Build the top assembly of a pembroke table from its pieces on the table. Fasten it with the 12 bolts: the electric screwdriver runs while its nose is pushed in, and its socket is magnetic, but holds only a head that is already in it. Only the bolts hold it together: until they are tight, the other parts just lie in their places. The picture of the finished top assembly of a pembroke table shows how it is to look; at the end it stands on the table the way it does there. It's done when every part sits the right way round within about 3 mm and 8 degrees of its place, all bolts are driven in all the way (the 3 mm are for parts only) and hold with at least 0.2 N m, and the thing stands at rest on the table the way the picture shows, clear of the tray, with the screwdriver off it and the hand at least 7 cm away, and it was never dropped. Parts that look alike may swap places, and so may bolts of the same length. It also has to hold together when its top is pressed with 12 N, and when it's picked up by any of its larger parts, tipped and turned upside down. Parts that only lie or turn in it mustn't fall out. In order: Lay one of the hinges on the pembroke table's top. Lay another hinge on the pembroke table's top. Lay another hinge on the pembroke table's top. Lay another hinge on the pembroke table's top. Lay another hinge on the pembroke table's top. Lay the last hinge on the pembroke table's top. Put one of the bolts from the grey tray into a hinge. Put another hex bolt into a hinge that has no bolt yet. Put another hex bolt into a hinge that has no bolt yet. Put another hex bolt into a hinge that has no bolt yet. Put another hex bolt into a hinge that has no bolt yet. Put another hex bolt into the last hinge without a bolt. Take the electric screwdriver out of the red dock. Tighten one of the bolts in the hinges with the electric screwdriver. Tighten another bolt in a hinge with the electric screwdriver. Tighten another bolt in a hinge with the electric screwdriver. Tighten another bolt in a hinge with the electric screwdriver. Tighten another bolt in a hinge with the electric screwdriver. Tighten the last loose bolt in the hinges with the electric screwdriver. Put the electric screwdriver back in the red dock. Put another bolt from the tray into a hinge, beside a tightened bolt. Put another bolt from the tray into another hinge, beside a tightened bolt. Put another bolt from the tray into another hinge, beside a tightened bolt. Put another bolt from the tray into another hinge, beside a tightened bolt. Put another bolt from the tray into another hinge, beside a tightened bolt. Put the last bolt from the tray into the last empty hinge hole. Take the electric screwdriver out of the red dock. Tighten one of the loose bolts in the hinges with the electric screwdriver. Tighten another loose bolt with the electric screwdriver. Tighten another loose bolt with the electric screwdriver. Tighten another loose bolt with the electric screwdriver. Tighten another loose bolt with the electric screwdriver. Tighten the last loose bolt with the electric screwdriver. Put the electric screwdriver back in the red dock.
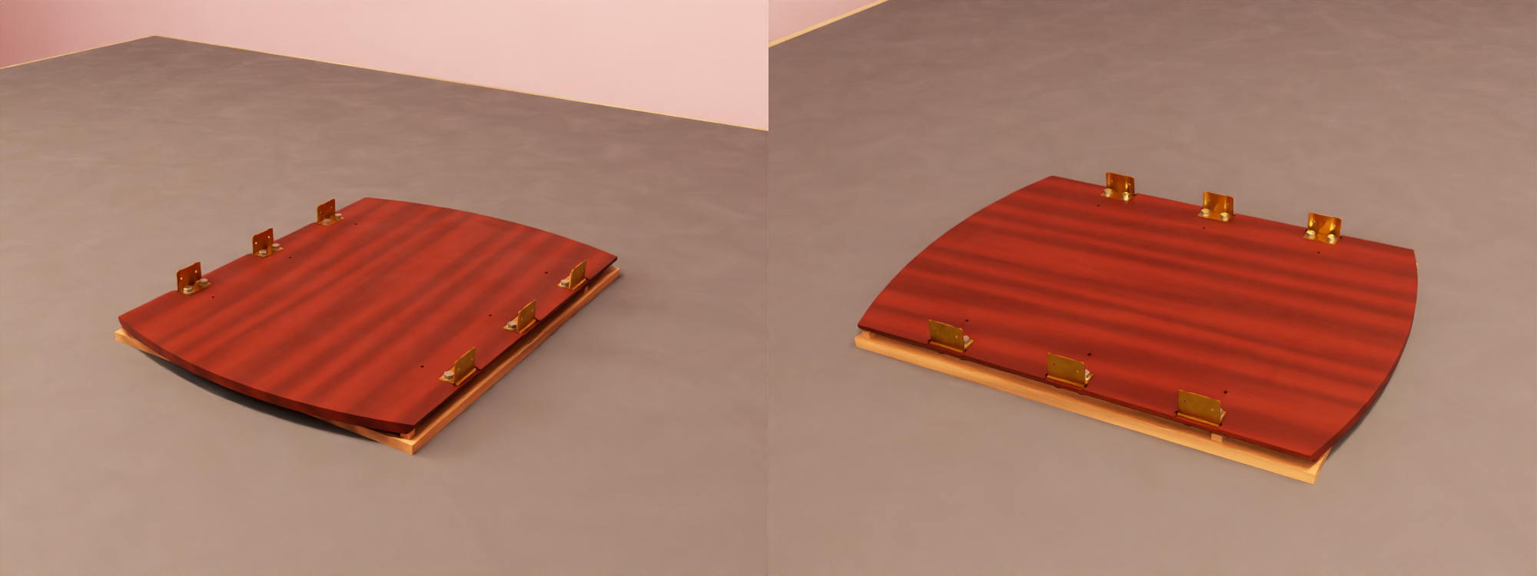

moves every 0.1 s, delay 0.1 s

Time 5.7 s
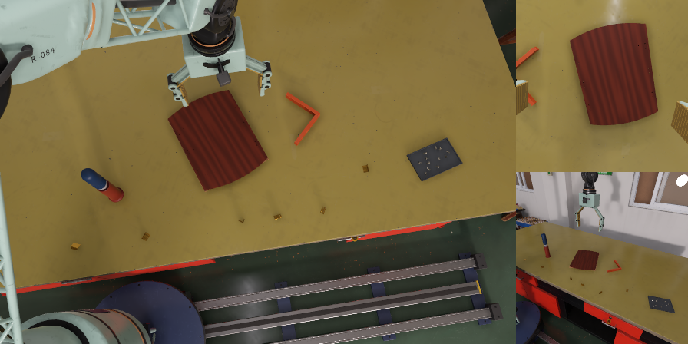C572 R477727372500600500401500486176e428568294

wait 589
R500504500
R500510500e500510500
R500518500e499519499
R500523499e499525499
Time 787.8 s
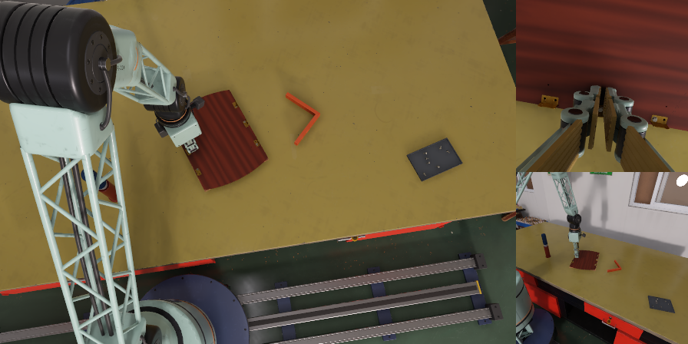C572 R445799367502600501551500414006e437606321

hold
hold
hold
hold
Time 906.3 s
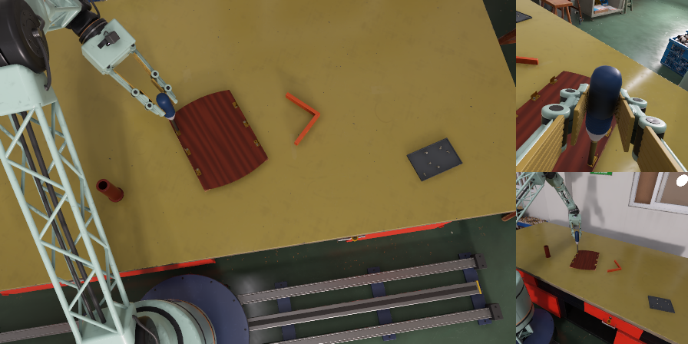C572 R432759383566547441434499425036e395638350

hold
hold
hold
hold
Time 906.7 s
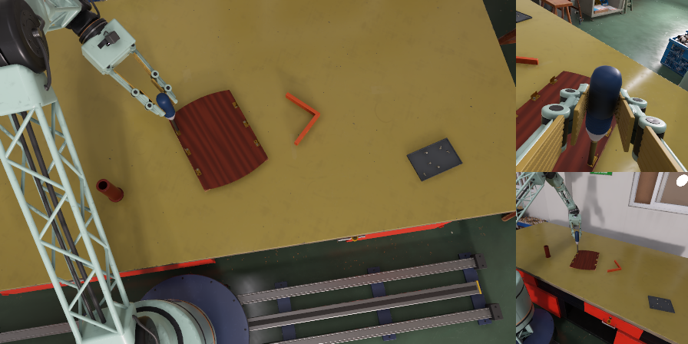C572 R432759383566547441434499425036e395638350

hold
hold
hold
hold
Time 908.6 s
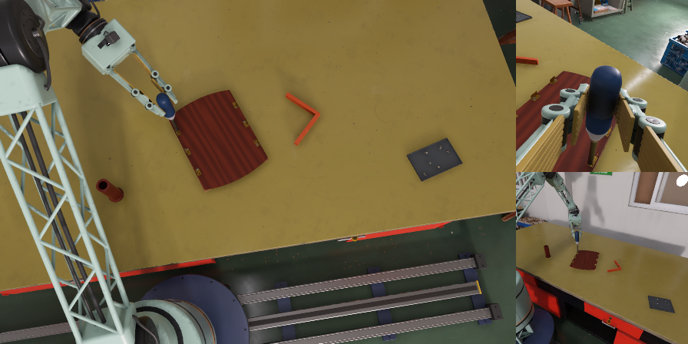C572 R432759383566547441434499425036e395638350

hold
hold
hold
hold
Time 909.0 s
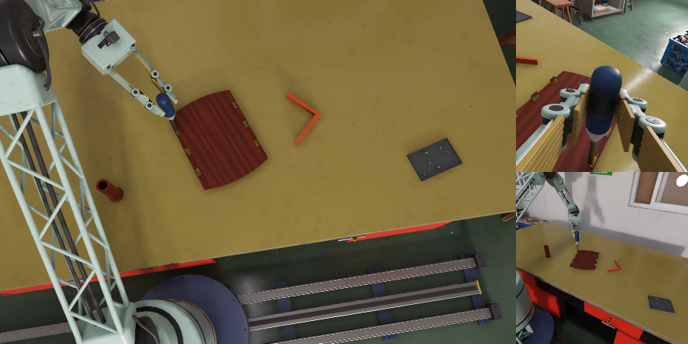C572 R432759383566547441434499425036e395638350

hold
hold
hold
hold
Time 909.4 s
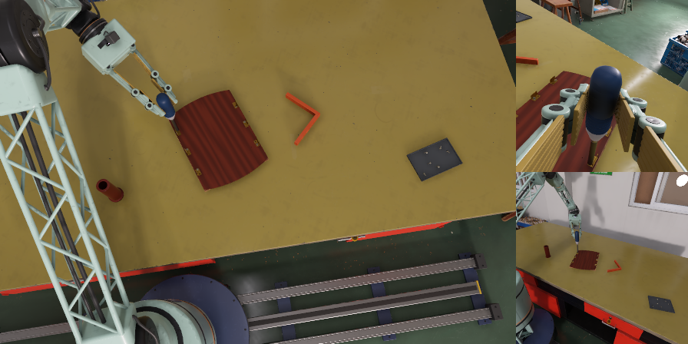C572 R432759383566547441434499425036e395638350

hold
hold
hold
hold
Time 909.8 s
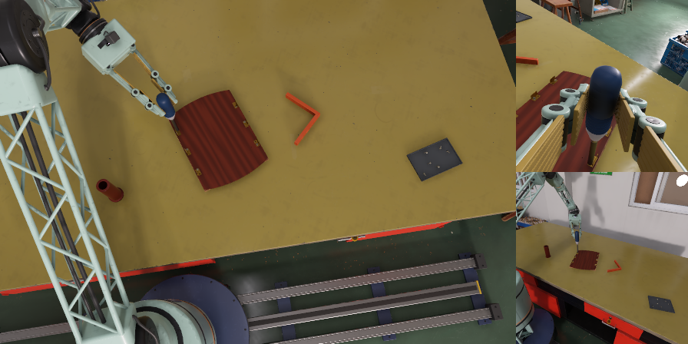C572 R432759383566547441434499425036e395638350

hold
hold
hold
R500501500
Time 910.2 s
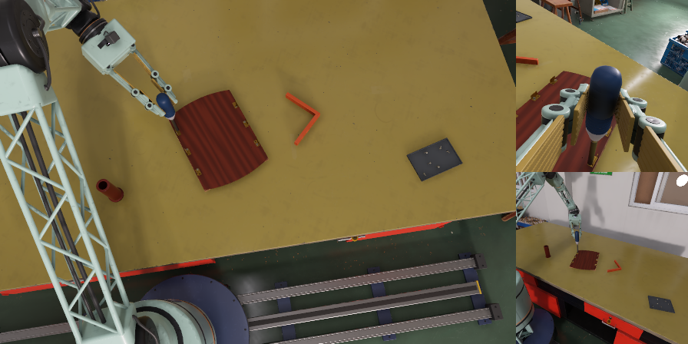C572 R432759383566547441434499425036e395638350

R500503500
R500504500
R500504500
hold
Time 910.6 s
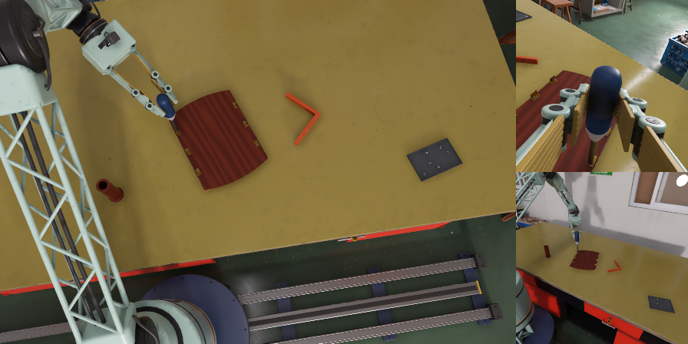C572 R432759383566547441434499425036e395638350

R500503500
hold
R500503500
R500503500
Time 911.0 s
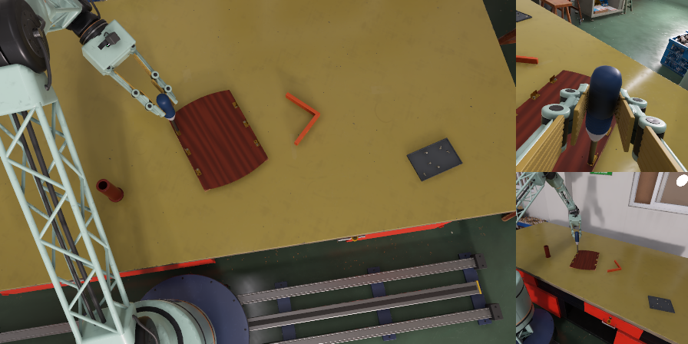C572 R432760384566546441434499425036e395639350

hold
R500503500
R501503500
R501504500
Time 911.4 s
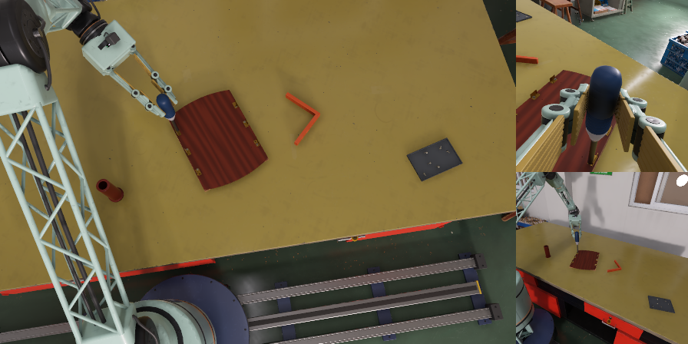C572 R432760384566546441434499425036e395639350

hold
hold
R500503500
hold
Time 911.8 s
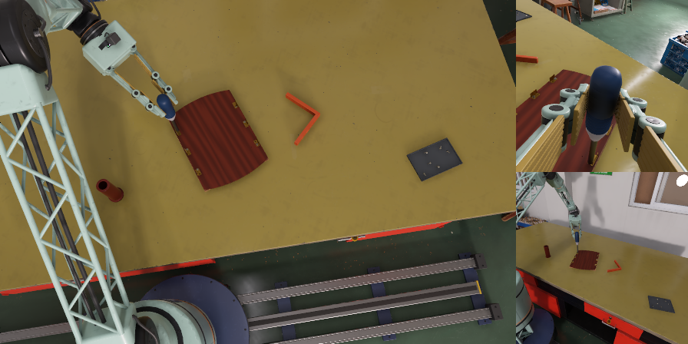C572 R432760384566547441434499425036e395639351

hold
hold
R500503500
hold
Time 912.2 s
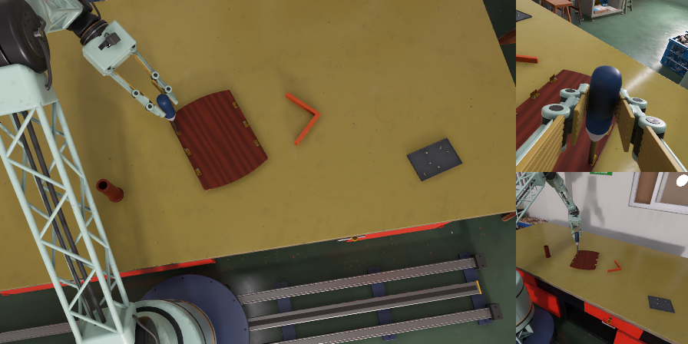C572 R432760384566546441434499425036e395639351

hold
R501503500
hold
hold
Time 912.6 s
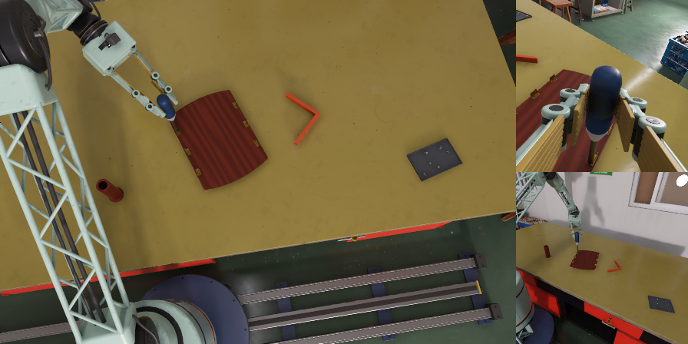C572 R432761384566546441434499425036e395639351

R500503499
hold
hold
hold
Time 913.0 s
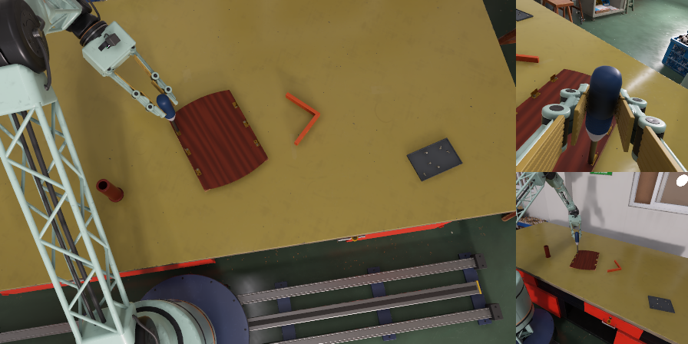C572 R432761383566547441434499425035e395639350

hold
hold
hold
hold
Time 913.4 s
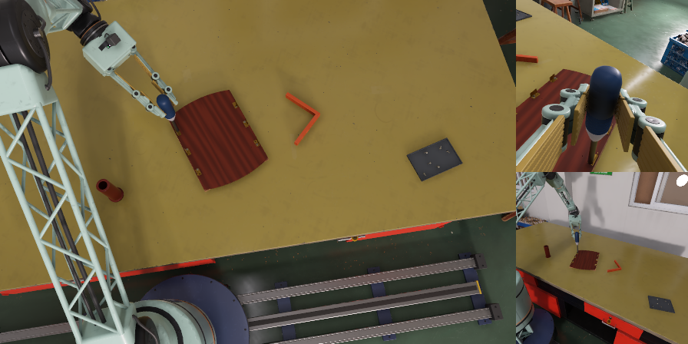C572 R432761383566547441434499425035e395639351

hold
hold
hold
hold
